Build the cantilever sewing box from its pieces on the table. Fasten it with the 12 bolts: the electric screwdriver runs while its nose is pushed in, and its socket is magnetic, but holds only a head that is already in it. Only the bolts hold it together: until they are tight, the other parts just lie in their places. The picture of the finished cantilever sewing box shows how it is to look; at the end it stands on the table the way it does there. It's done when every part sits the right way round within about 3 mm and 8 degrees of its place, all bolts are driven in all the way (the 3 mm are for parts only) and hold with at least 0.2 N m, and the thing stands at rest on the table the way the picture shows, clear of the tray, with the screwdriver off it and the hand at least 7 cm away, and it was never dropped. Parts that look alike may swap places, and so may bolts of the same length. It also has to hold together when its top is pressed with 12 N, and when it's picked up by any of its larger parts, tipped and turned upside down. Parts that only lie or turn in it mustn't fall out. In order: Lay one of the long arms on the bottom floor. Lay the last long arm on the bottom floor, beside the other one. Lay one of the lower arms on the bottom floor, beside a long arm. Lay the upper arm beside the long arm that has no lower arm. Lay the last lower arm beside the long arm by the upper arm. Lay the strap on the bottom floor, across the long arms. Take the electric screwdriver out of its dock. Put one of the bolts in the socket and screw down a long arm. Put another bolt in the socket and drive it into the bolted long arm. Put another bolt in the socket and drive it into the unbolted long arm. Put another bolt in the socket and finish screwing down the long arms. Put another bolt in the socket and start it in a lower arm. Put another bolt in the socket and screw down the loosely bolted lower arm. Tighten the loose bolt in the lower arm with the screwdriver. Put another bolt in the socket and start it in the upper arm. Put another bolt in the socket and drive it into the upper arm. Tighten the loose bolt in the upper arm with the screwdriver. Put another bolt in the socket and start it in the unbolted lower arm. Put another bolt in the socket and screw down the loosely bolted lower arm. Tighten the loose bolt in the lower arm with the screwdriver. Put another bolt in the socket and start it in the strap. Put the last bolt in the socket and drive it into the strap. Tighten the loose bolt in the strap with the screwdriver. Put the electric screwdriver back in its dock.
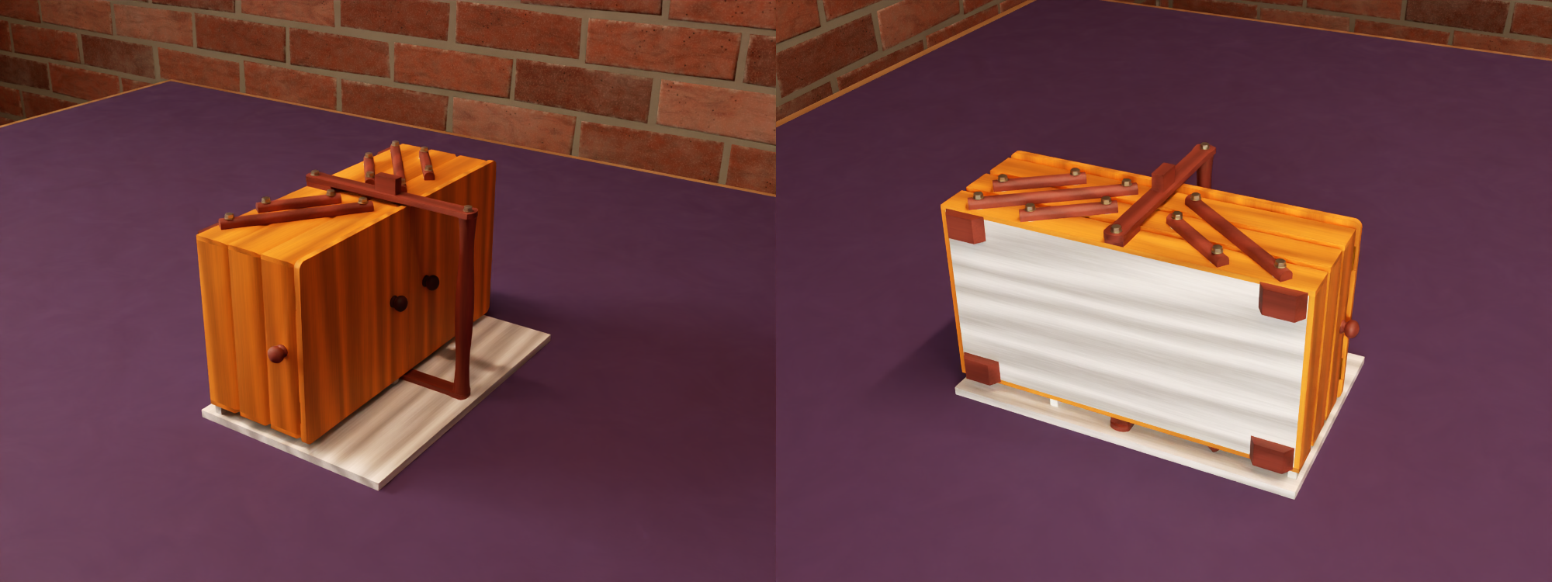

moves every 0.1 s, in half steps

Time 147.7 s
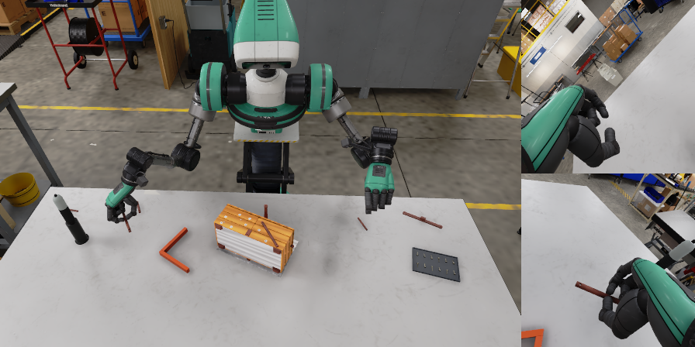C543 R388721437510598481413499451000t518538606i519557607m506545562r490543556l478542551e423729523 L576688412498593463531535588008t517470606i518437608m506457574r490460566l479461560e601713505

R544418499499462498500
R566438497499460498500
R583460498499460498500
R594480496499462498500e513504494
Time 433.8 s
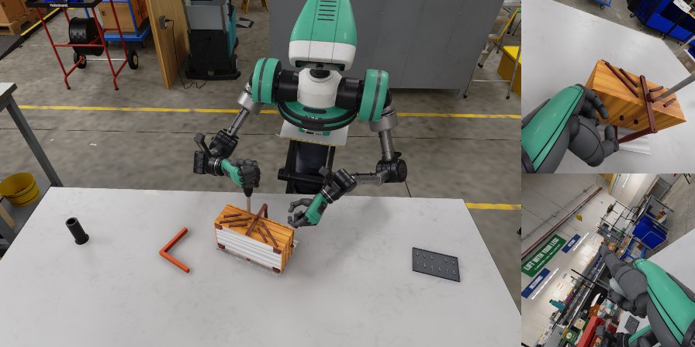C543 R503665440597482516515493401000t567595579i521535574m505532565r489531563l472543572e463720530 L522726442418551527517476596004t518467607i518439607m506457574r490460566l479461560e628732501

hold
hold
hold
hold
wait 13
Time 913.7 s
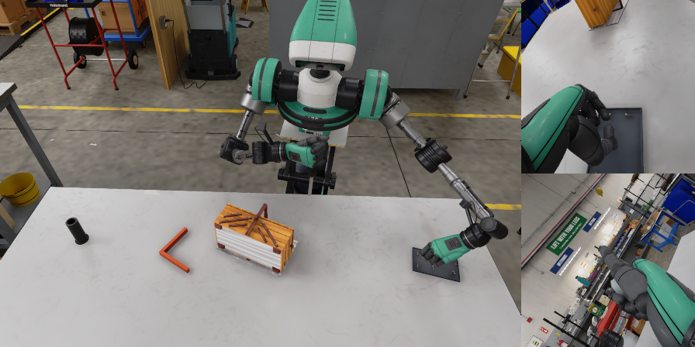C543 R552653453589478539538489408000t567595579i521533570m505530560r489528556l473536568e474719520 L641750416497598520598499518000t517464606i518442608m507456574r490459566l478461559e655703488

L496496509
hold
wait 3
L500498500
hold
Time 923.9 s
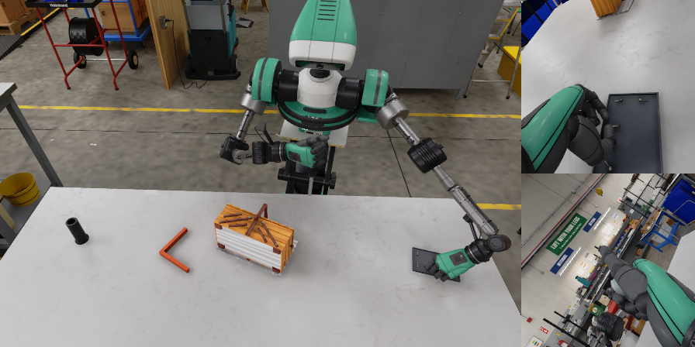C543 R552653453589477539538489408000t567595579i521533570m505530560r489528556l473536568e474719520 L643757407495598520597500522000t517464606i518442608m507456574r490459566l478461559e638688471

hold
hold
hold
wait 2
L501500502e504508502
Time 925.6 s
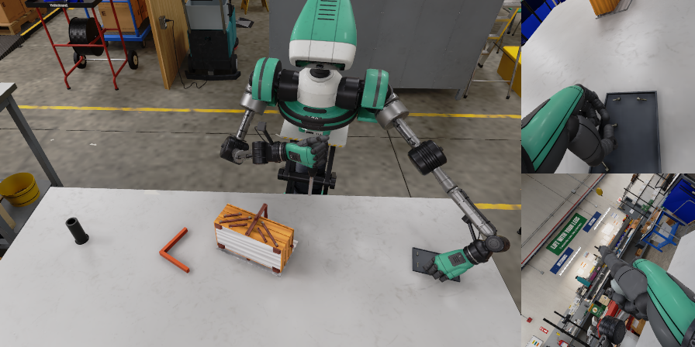C543 R552653453589478539538489408000t567595579i521533570m505530560r489528556l473536568e474719520 L643759408496598521598499522000t517464606i518442608m507456574r490459566l478461559e640691473

Le501504502
Le502504503
L500498500498500501500e498498501
hold
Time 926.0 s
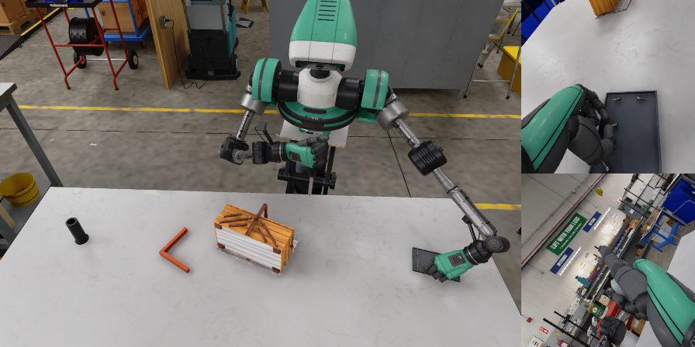C543 R552653453589478539538489408000t567595579i521533570m505530560r489528556l473536568e474719519 L643759407496598521598499522000t517464606i518442608m507456574r490459566l478461559e640692473

hold
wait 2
Lt500498500i500502500
Lt500498499i500502499
Lt501496498i501504498m500500497r500500497l501500498
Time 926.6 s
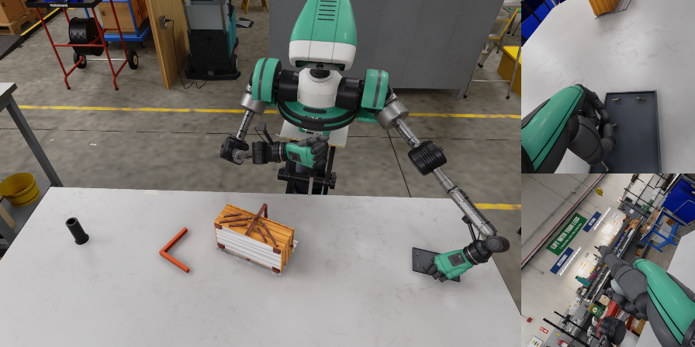C543 R552653453589477539538489408000t567595579i521533570m505530560r489528556l473536568e474719520 L643759408496598520598499522000t517463606i519443607m507456574r490459566l478461559e640691473

Lt501496498i501504498
Lm500500497r500500497l501499497
Li500502499m500500497r500500497
Li500501500m500500497r500500497l500500498
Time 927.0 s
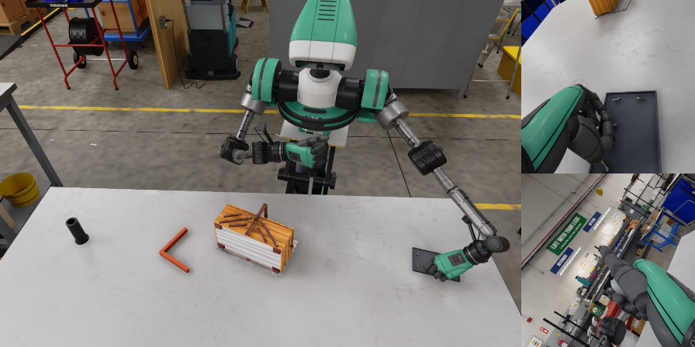C543 R552653453589477539538489408000t567595579i521533570m505530560r489528556l473536568e474719520 L643759407496598520598499522000t518460604i519446606m507456569r490459562l479460556e640691473

Lt500499500i500502500m500500497r500500497l500500498
Lt500498500m500500497r500500497l500500498
Li500502499m500500497l500499498
Lt500497499i500502499m500500497r500499498l500499498
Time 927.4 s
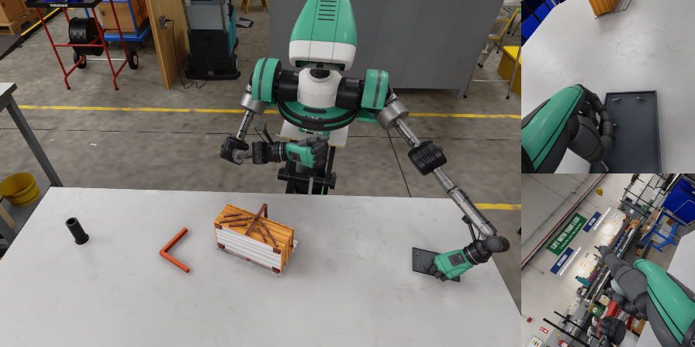C543 R552653453589477539538489408000t567595579i521533570m505530560r489528556l473536568e474719520 L643759407496598520598499522000t518459605i519447606m507456565r490459558l479459553e640691473

Lr500499498l500499498
Li500503499m500499498
Lr499499499l500499499
hold
Lt500497499r500499499
Lr500499499
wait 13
L500498500
L499494498
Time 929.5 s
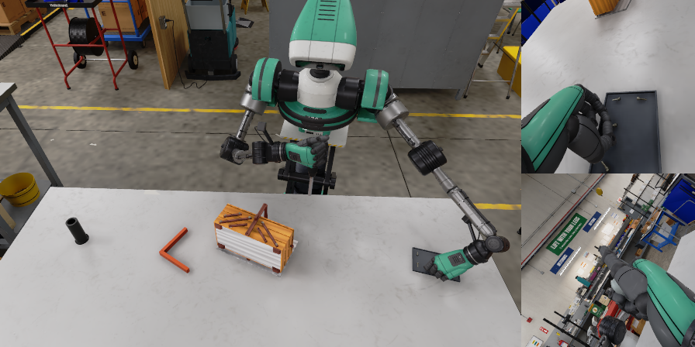C543 R552653453589477539538489408000t567595579i521533570m505530560r489528556l473536568e474719520 L643759407496598520598499522000t518459605i519447607m507455563r490457556l478458551e640691473

L501490497
L501488497
L502490499e508506505
L500494500e509510506
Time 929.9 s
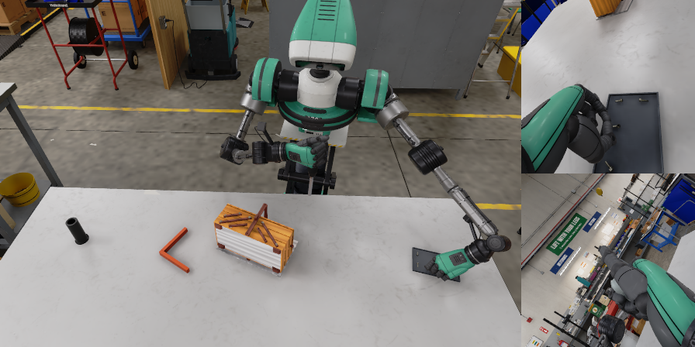C543 R552653453589477539538489408000t567595579i521533570m505530560r489528556l473536568e474719520 L643757407496598520598499522000t518459605i519447607m507455563r490457556l478458551e640691473

Le505506504
Le501500502
L501498502500498500500e499500503
hold
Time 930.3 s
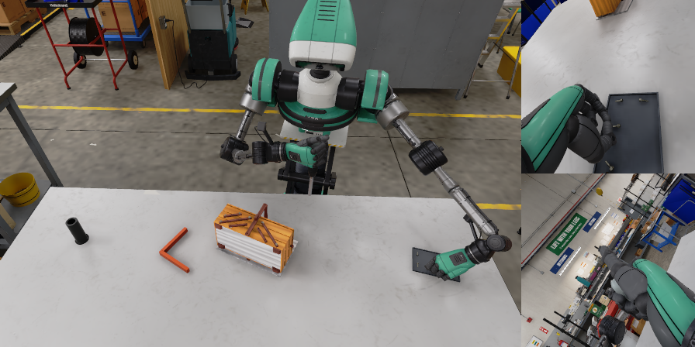C543 R552653453589478539538489408000t567595579i521533570m505530560r489528556l473536568e474719520 L644757407496598520598499522000t518459605i519447607m507455563r490457556l478458551e641691473

hold
hold
hold
hold
hold
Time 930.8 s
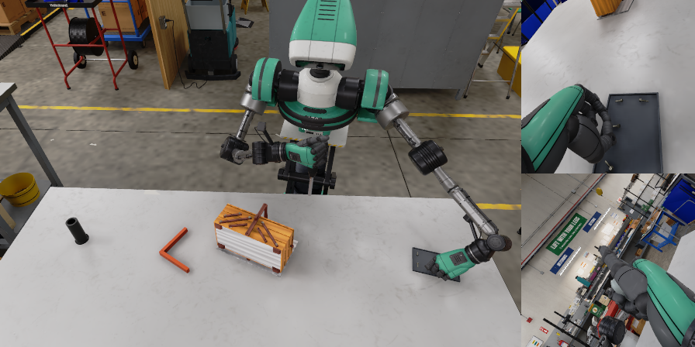C543 R552653453589477539538489408000t567595579i521533570m505530560r489528556l473536568e474719520 L644757407496598521597499522000t518459605i519447607m507455563r490457556l478458551e640691473

L498498501500502500500t500499500i500501500m500501504r500501502l500501501
L498496501t500503501i500497501r500502506l500501504
L500496500500502500500t500504501i500496501m499501509l501502505
L500498500l500501504
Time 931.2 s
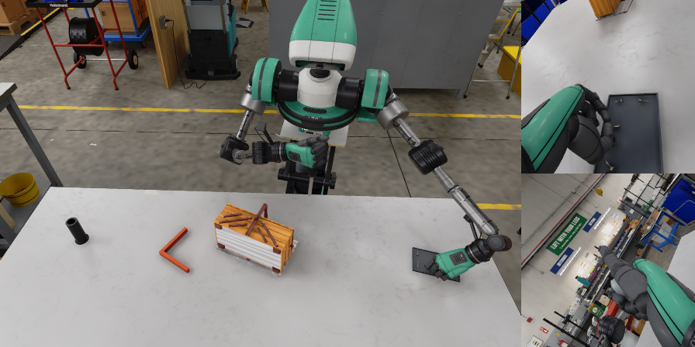C543 R552653453589477539538489408000t567595579i521533570m505530560r489528556l473536568e474719520 L643756407496598521598499521000t518461606i519445608m507457568r490459561l478459555e640690473

Lm500500506r500500502
Lr500500502l500500502
Lr500500502
Lr500500502l500500502
Lr500500502l500500501
Lr500500502
Ll501501501
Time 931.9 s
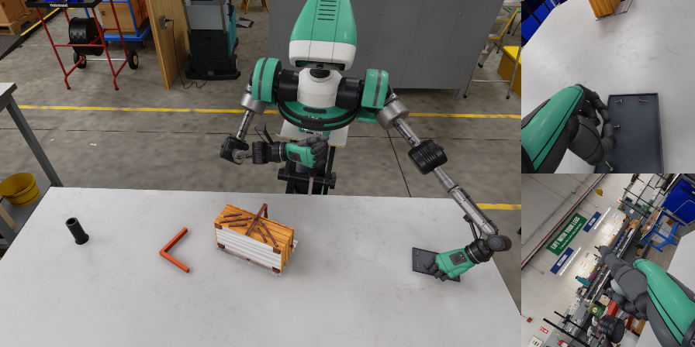C543 R552653453589477539538489408000t567595579i521533570m505530560r489528556l473536568e474719520 L643756407496598521598499521000t518463606i519443608m507457574r490459566l479461559e639690472

hold
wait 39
L501496502t500501500i499498500e509510506
L500492504
L498486513
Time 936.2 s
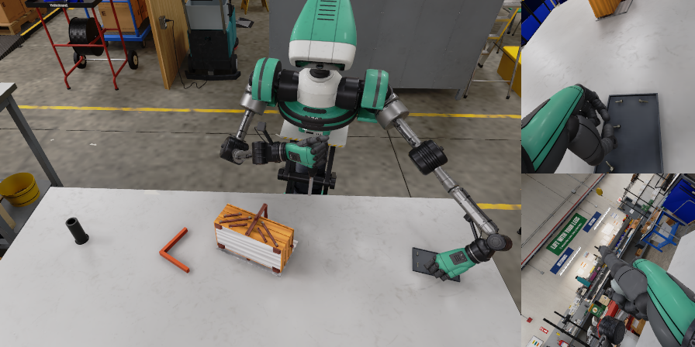C543 R552653453589477539538489408000t567595579i521533570m505530560r489528556l473536568e474719520 L643756407496598521598499521000t518464606i518442608m507457574r490459566l479461559e641692474

L496478521t500501500
L493476528
L490480534
L489486535
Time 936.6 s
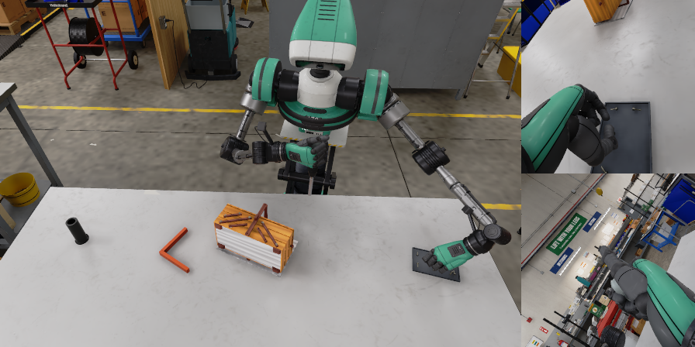C543 R552653453589478539538489408000t567595579i521533570m505530560r489528556l473536568e474719520 L642752412497598520598499521000t518464606i518442608m507457574r490459566l479461559e651702484

L493490530
L495492519
hold
L499498503
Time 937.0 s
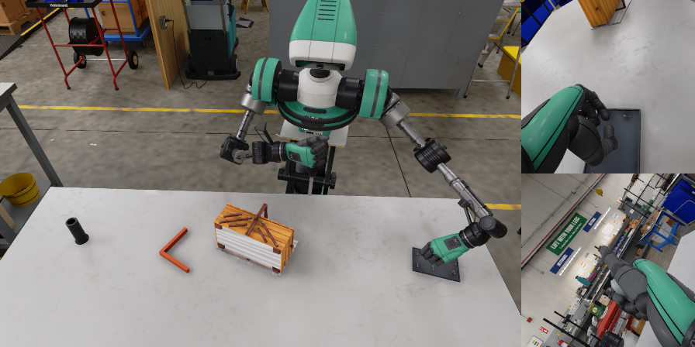C543 R552653453589478539538489408000t567595579i521533570m505530560r489528556l473536568e474719520 L641750417496598520598499521000t518464606i518442608m507457574r490459566l479461559e655704490

hold
hold
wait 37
L500492500
L500482500
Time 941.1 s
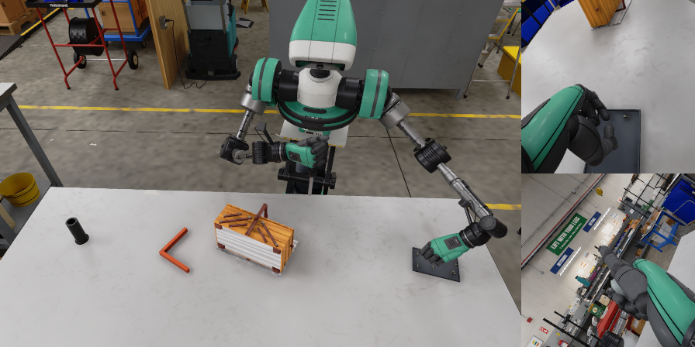C543 R552653453589477539538489408000t567595579i521533570m505530560r489528556l473536568e474719520 L641749416496598521598499521000t518464606i518442608m507457574r490459566l479461559e655704490

L503488486500498500500
L508506467500494500500
L511518453498492501500
L512520448498494501500
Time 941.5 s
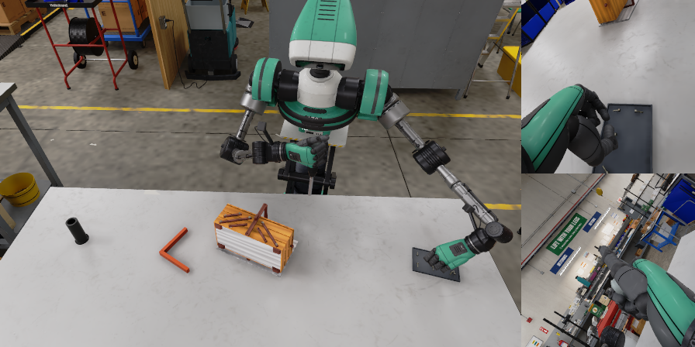C543 R552653453589477539538489408000t567595579i521533570m505530560r489528556l473536568e474719520 L643751409495598520597500525000t518464606i518441608m507457574r490459566l479461559e650701484

L509522461500496500500
L502522485499498498500
L501518497
hold
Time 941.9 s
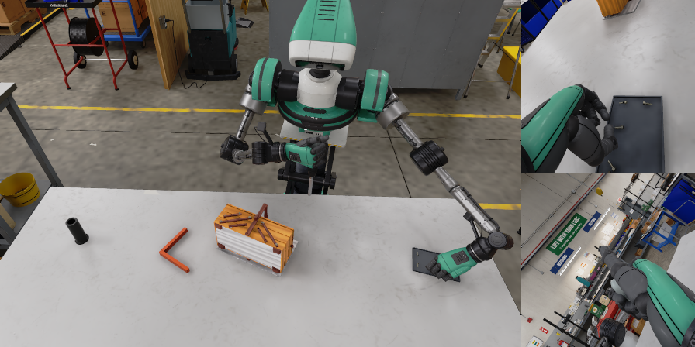C543 R552653453589477539538489408000t567595579i521533570m505530560r489528556l473536568e474719520 L643755406494598520596500526000t518464606i518441608m507457574r490459566l479461559e643694475

hold
hold
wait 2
L501498502
hold
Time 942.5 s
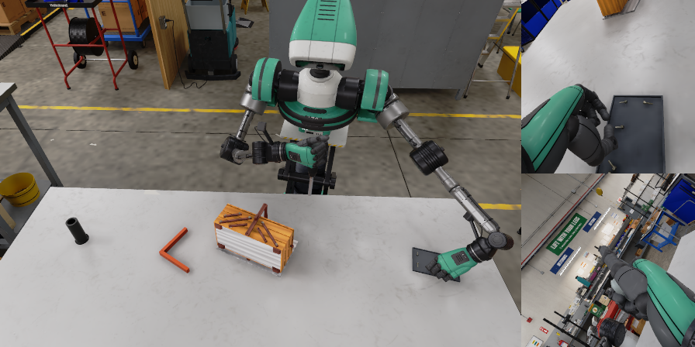C543 R552653453589477539538489408000t567595579i521533570m505530560r489528556l473536568e474719520 L643755406495598520596500526000t518464606i518441608m507457574r490459566l479461559e643694475

hold
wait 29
L499508503500504500500
L498514508502510499500e462450465
L498510508502510499500
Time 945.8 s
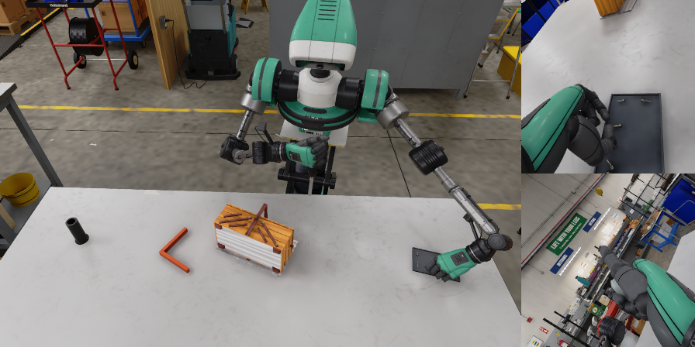C543 R552653453589478539538489408000t567595579i521533570m505530560r489528556l473536568e474719520 L644756406496598520597500524000t518464606i518441608m507457574r490459566l479461559e640690472

Le481472484
Le492488495
Le496494498
Le499500503
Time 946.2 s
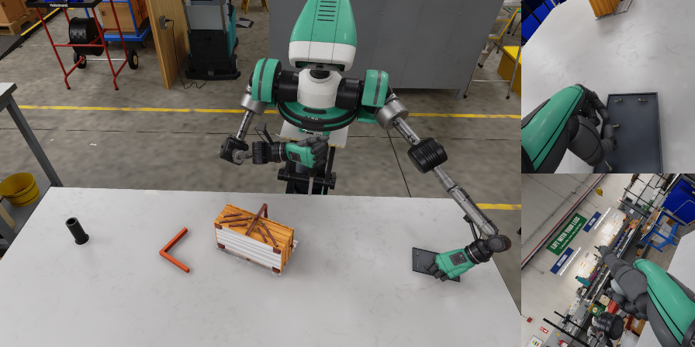C543 R552653453589478539538489408000t567595579i521533570m505530560r489528556l473536568e474719519 L643757407496598521598499521000t518464606i518441608m507457574r490459566l479461559e637686470

Le499500503
Le498500501
Le498500501
Le501500502
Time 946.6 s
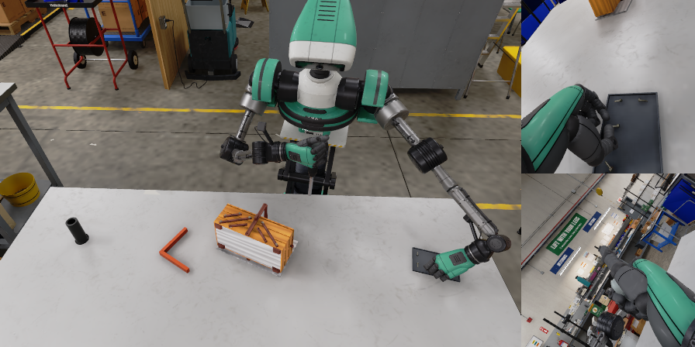C543 R552653453589477539538489408000t567595579i521533570m505530560r489528556l473536568e474719519 L643757407496598521598499521000t518464606i518441608m507457574r490459566l479461559e637686470

L498498501e501500502
hold
hold
hold
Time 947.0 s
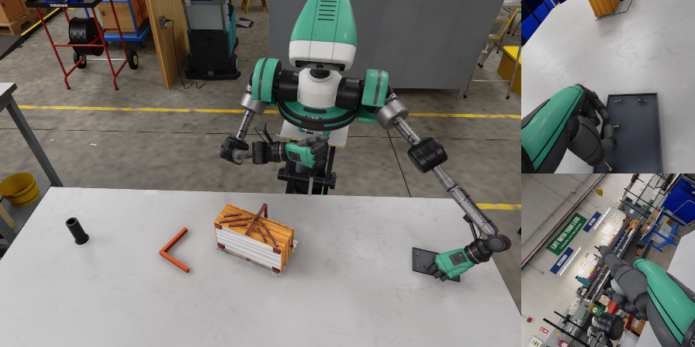C543 R552653453589477539538489408000t567595579i521533570m505530560r489528556l473536568e474719520 L643757407496598521598499521000t518464606i518441608m507457574r490459566l479461559e637686470

hold
hold
L500502500e505510504
L500504500e509520511
L501504502
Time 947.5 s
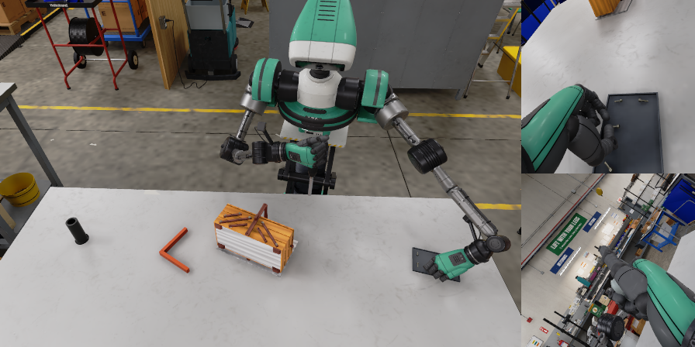C543 R552653453589477539538489408000t567595579i521533570m505530560r489528556l473536568e474719519 L643757407496598521598499521000t518464606i518441608m507457574r490459566l479461559e638688471

hold
hold
hold
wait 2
Le493486493
